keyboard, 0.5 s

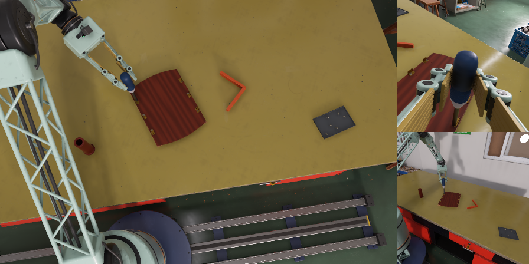R -272 1043 525, 66 47 -58, -66 -1 -76, 35. Base. Camera 1235, -1 95 30, 100 1 0

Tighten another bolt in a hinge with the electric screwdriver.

> x9
